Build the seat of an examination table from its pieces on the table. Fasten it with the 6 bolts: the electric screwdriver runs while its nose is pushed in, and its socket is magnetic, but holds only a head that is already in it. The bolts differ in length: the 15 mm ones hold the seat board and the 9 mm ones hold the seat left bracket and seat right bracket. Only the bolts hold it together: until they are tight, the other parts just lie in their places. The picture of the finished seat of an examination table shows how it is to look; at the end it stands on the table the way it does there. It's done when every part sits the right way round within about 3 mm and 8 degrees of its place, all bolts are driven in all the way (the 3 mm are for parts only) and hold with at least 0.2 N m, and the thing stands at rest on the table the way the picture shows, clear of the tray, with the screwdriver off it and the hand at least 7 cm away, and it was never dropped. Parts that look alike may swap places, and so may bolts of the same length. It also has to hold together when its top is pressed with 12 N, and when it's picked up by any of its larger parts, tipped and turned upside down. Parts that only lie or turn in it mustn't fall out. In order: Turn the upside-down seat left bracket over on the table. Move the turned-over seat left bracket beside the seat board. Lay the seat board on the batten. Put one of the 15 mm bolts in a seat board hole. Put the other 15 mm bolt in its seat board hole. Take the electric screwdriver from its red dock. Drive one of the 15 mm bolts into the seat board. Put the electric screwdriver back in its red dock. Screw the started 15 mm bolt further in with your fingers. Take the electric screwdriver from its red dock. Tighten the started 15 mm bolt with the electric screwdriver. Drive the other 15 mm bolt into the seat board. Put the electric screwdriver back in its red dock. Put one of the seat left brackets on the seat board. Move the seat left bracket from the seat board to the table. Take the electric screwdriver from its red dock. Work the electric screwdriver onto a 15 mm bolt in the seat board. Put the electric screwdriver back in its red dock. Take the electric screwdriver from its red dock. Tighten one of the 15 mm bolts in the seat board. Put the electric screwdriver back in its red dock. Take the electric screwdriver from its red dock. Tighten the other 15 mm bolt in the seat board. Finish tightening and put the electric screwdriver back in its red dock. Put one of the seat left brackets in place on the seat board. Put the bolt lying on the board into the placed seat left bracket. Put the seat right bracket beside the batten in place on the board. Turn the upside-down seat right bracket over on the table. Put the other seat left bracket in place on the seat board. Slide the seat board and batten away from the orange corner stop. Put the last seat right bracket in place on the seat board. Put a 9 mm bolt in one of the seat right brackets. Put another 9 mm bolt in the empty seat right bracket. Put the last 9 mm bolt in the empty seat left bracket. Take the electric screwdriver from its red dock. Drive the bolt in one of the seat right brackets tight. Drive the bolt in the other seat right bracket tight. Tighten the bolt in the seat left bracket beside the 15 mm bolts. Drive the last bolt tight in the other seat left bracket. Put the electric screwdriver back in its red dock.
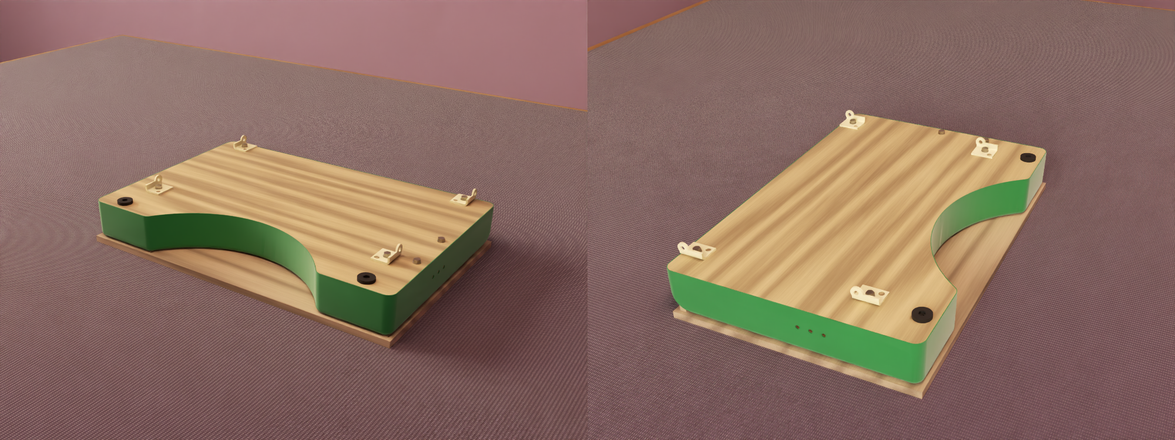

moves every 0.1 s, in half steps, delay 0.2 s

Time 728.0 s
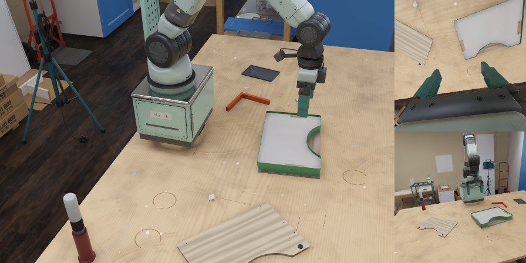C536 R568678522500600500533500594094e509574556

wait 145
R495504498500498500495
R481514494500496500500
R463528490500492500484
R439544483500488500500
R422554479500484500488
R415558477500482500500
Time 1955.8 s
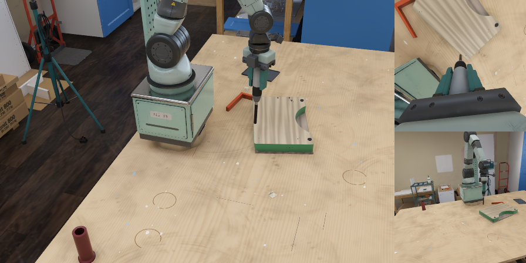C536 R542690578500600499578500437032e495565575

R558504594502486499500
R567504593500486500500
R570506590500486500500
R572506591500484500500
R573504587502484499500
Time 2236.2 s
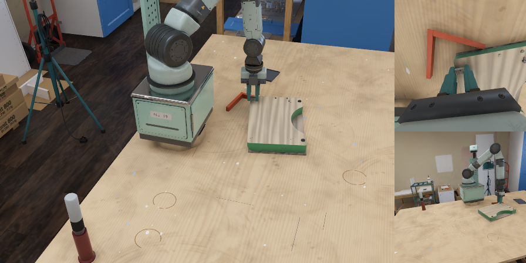C536 R542736627500600500599500486020e526597624

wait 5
R501502502
R501504502
R500504500
R500504500
hold
hold
R498500501
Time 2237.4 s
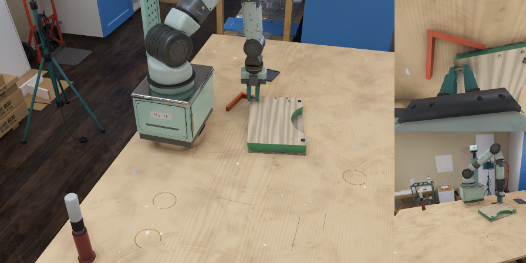C536 R542737627500600500599500486020e527598624

hold
R497500499
R499500498
R502500499
hold
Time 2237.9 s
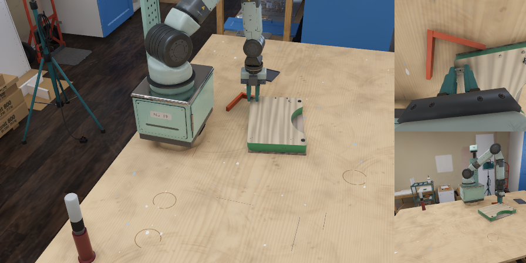C536 R542737627501600500599499487020e527598624

R500502500
hold
hold
hold
hold
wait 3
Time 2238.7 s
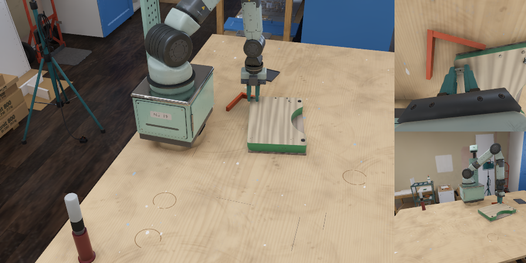C536 R542737627500600500599500486020e527598624

hold
hold
hold
hold
hold
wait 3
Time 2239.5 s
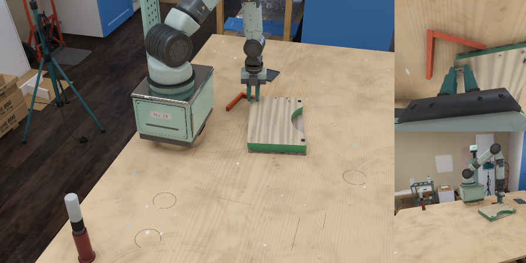C536 R542737627500600500599500486020e527598624

hold
hold
hold
hold
hold
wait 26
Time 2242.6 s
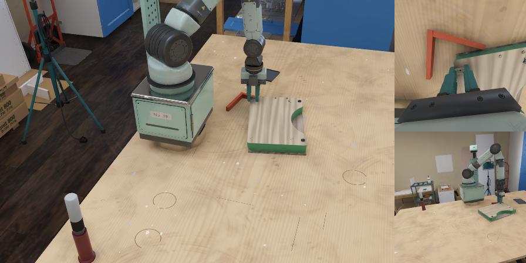C536 R542737627500600500599500486020e527598624

hold
hold
hold
hold
hold
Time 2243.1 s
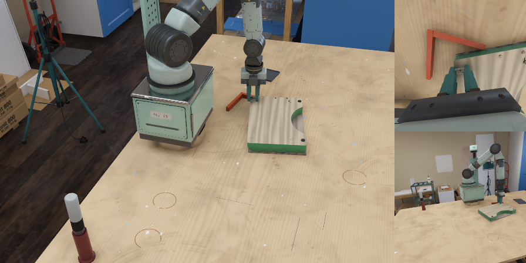C536 R542737627500600500599500486020e527598624

hold
hold
hold
hold
hold
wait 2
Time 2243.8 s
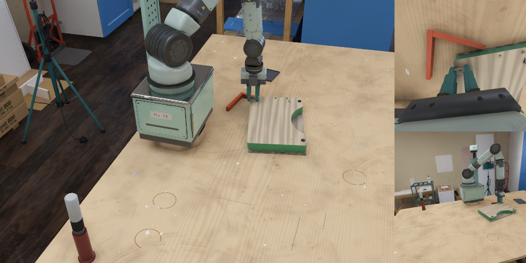C536 R542737627500600500599500486020e527598624

hold
hold
hold
hold
hold
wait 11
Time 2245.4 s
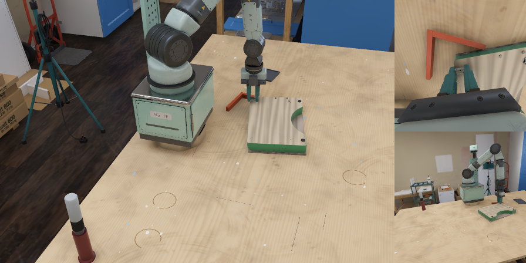C536 R542737627500600500599500486020e527598624

hold
hold
hold
hold
hold
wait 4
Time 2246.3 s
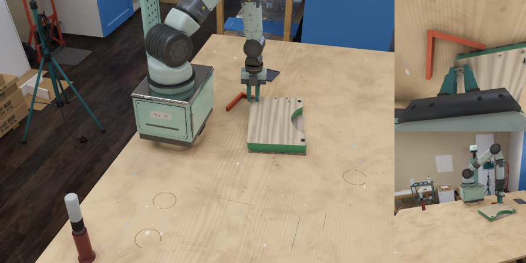C536 R542737627500600500599500486020e527598624

hold
hold
hold
hold
hold
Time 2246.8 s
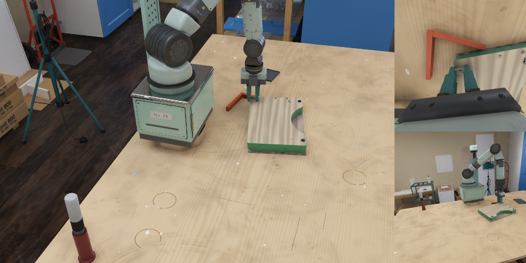C536 R542737627500600500599500486020e527598624

hold
hold
hold
hold
hold
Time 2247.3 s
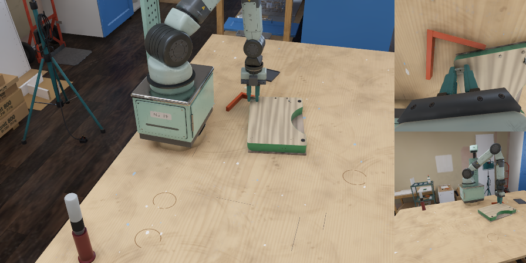C536 R542737627500600500599500486020e527598624

hold
hold
hold
hold
hold
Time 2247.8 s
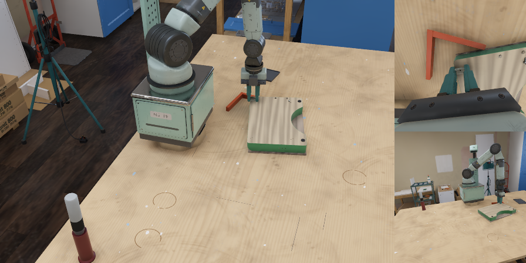C536 R542737627500600500599500486020e527598624

hold
hold
hold
hold
hold
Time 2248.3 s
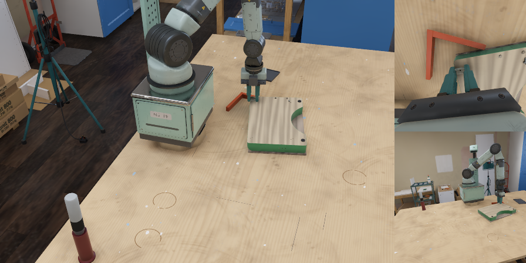C536 R542737627500600500599500486020e527598624

hold
hold
hold
hold
hold
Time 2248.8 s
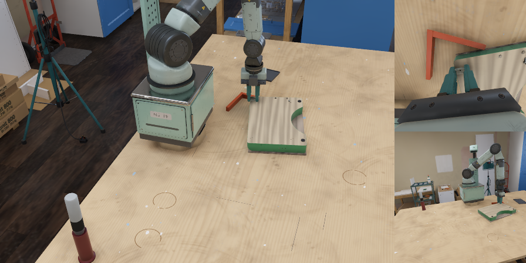C536 R542737627500600500599500486020e527598624

hold
hold
hold
hold
hold
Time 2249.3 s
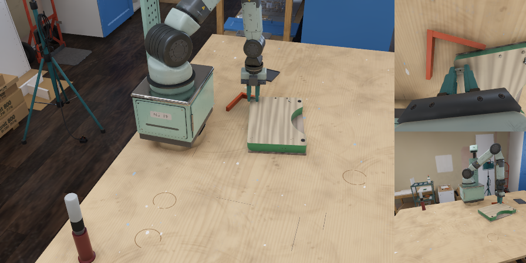C536 R542737627500600500599500486020e527598624

hold
hold
hold
hold
hold
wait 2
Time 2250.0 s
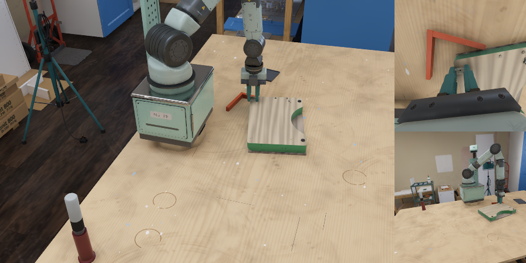C536 R542737627500600500599500486020e527598624

hold
hold
hold
hold
hold
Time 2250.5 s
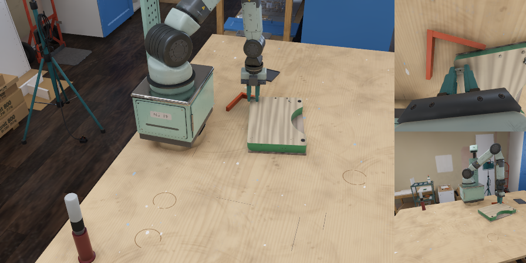C536 R542737627500600500599500486020e527598624

hold
hold
hold
hold
hold
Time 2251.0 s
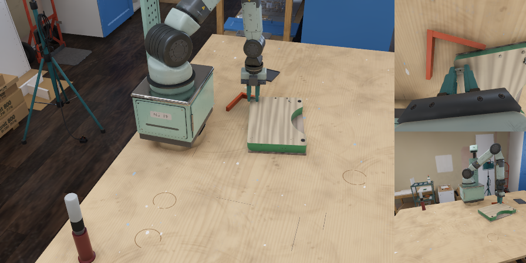C536 R542737627500600500599500486020e527598624

hold
hold
hold
hold
hold
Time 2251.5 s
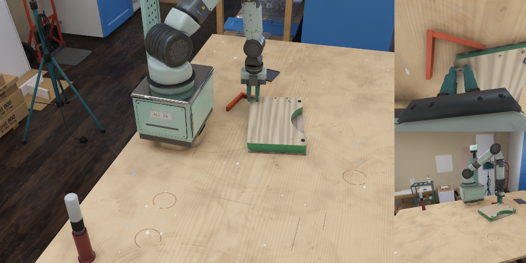C536 R542737627500600500599500486020e527598624

hold
hold
hold
hold
hold
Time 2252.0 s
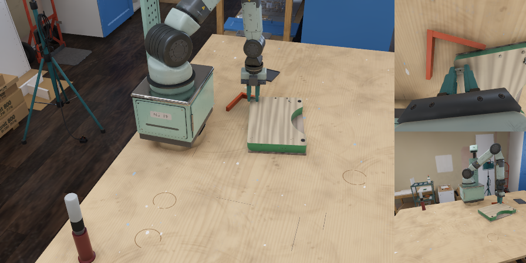C536 R542737627500600500599500486020e527598624

hold
hold
hold
hold
hold
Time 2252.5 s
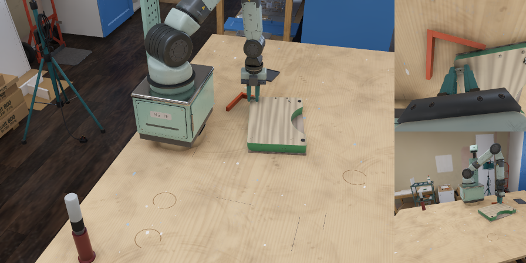C536 R542737627500600500599500486020e527598624

hold
hold
hold
hold
hold
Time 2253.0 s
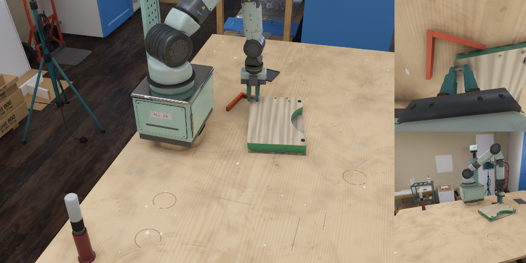C536 R542737627500600500599500486020e527598624

hold
hold
hold
hold
hold
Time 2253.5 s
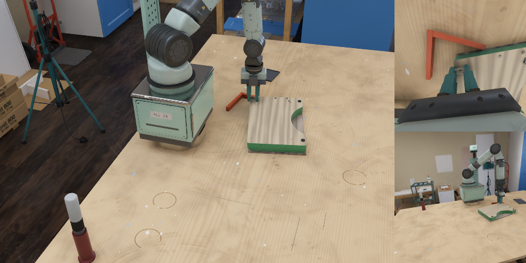C536 R542737627500600500599500486020e527598624

hold
hold
hold
hold
hold
hold
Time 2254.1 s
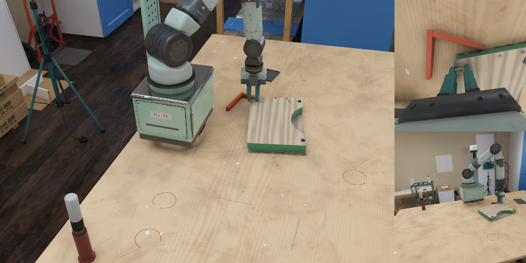C536 R542737627500600500599500486020e527598624

hold
hold
hold
hold
hold
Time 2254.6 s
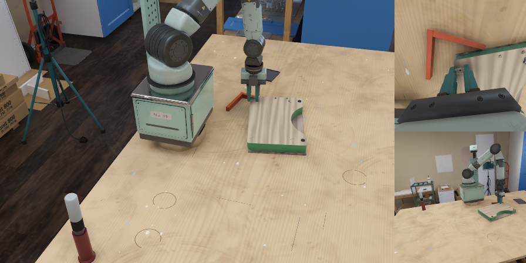C536 R542737627500600500599500486020e527598624

hold
hold
hold
hold
hold
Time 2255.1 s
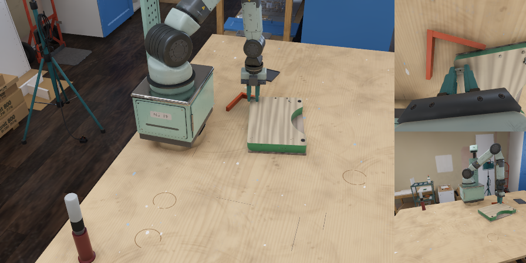C536 R542737627500600500599500486020e527598624

hold
R500500500500498500514
R500500500500498500506
R500500500500500500500
hold
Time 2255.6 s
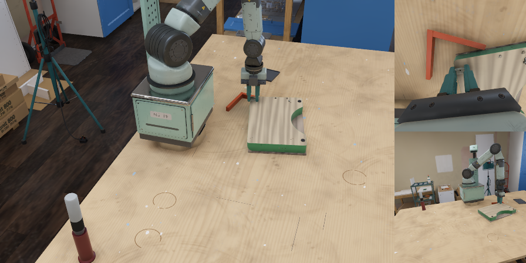C536 R542737627500600500599500487030e527598624

hold
R500486500500498500500
R500464500500494500500
R508454499500476500500
R520458497500450500503
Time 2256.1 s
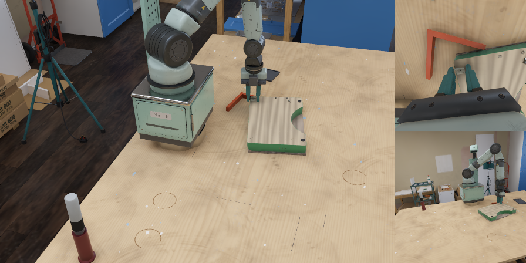C536 R542735627500600500599499488026e524596625

R528474494500434500500
R530486494500428500505
R529492492500426500500
R529494492500426500500
R528496494500428500500
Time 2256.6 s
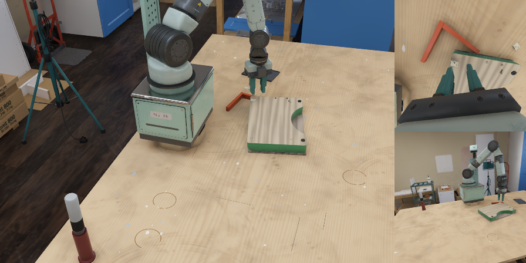C536 R548727626500600500593499536031e522591621

R528496494500428500503
R526494495500428500500
R526492495500428500500
R528492494500428500500
R527494493500430500503
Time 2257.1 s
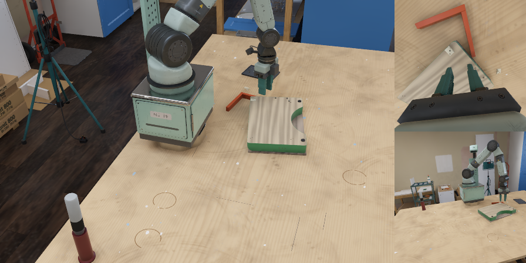C536 R555726625500600500551500586034e526591615

R528494494500426500500
R528494494500426500500
R528494494500428500500
R530496494500428500500
R530494494500430500500
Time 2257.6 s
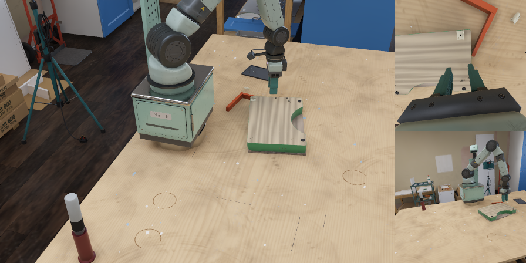C536 R562724623500600500489500599037e531592607

R529494492500428500505
R528494494500428500500
R528494494500428500500
R528494494500428500500
R527496493500428500500
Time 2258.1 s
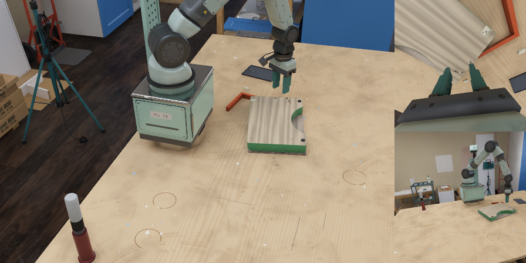C536 R569723622500600500431500573042e535594599

R525496493500432500500
R523496494500440500500
R516506497500456500503
R510518499500472500500
R504518501502488499500
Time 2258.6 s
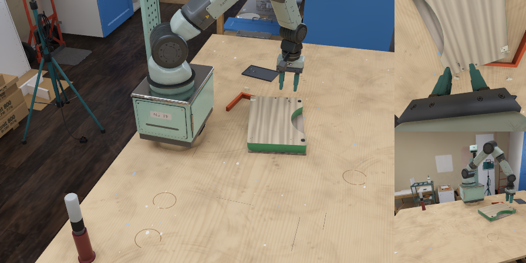C536 R576722620500600500402500521042e540596591

R503510501502496499495
R500502500
hold
hold
hold
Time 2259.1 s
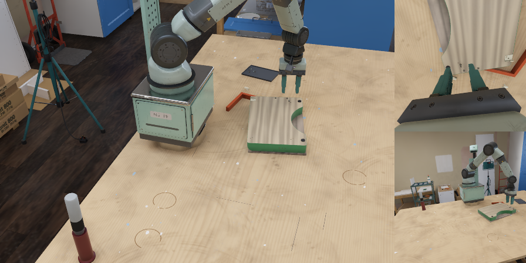C536 R577725620500600500401500513040e541598590

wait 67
R500500500498500501493
R502504499492500501500
R502510499481498500481
R501516497473496501500
R499518498467496503485
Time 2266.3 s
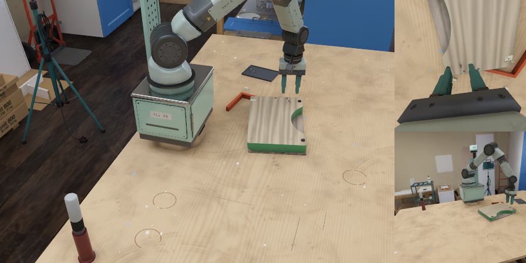C536 R577725620500600494401500513026e541599595

R501522496465496504500
R501526497469496502500
R501528497477498502500
R499524498
R499520498498500501500
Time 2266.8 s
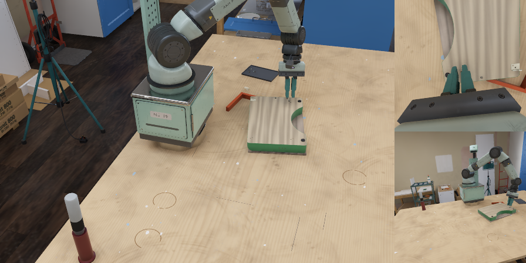C536 R577731619497595469400500509011e542608610

R500516500
R501512502
R499508503
R500506500
R500504500
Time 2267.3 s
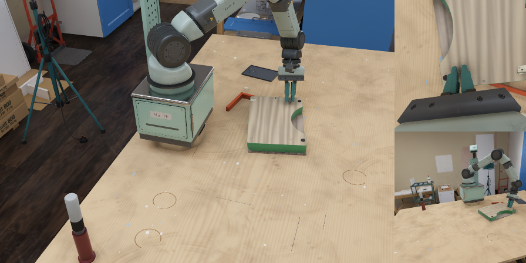C536 R577735619497595468400500509011e543611612

R500502500
R501502502500500500489
R500502500
hold
hold
hold
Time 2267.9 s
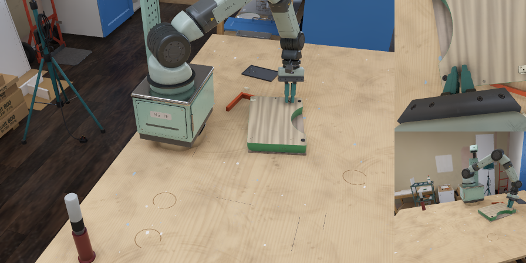C536 R577736619497595468400500509006e543611612

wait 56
R500500500
R495492498
R490484495
R483486489
R476494485
R471500483
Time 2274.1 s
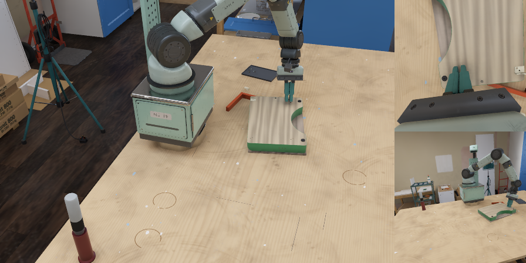C536 R575734618497595468400500509006e542609611

R474502486
R481506488
R491510493
R497508497
R500506500
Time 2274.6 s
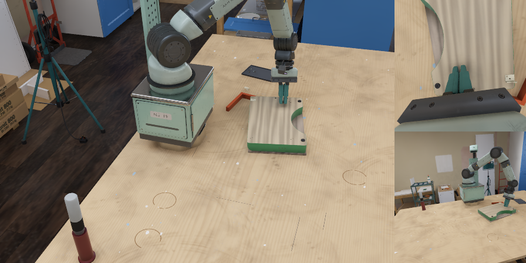C536 R569735615497595468400500509006e541607612

hold
R498502501
hold
hold
hold
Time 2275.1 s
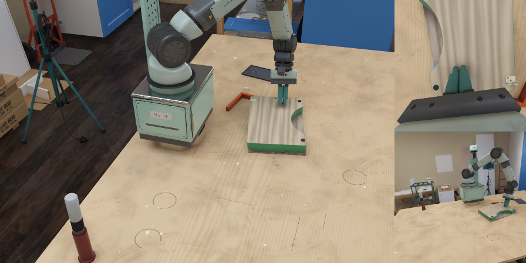C536 R569736615497595468400500509006e541607612

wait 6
R500502500500500500515
R500502500500500500505
hold
hold
R500498500
R500486500502500499500
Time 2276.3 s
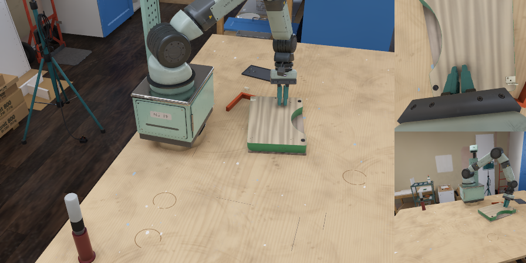C536 R569736615497595468400500509011e541607612

R500474500506500500513
R500468500518500498500
R499470498531500498523
R499472498537500497500
R501472497537500497512
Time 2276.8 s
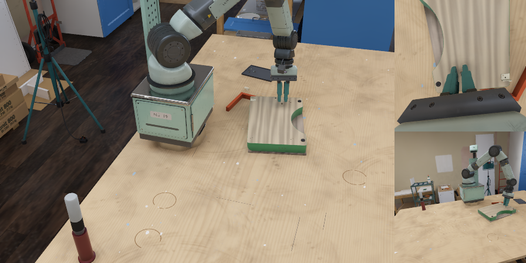C536 R569730615498598480400500509028e539600604

R502476499533500497500
R502482499525500498500
R500492500515500499500
hold
hold
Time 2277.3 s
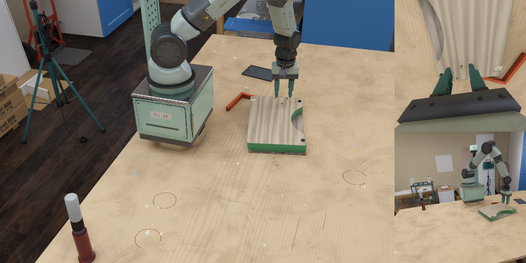C536 R569725614501600504400500509040e539595586

R500500500
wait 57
R500506500500502500486
R498518501500506500500
R498530501500510500471
R498536501500510500500
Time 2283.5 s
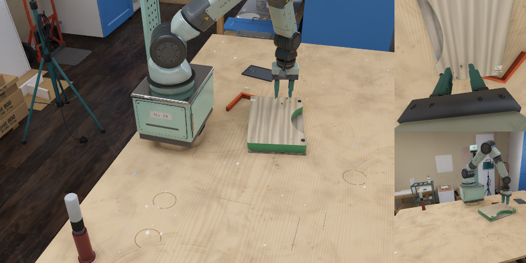C536 R569726614501600504401500511039e540596586

R498534501500508500500
R499528503
R500520500
R500516500
R500512500
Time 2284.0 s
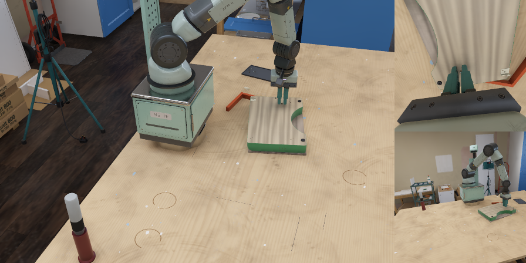C536 R569734615501600504401500516011e543601590

R500510500
R499508498
R499506498
R500504500
R501504502
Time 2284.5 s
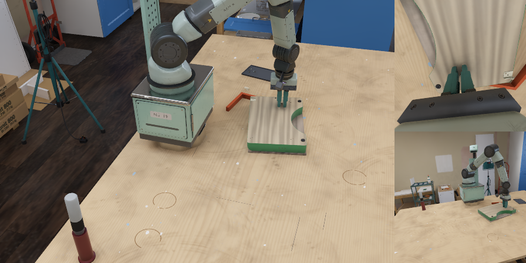C536 R569737614501600504401500516011e544603591

hold
R501502502500500500489
hold
hold
hold
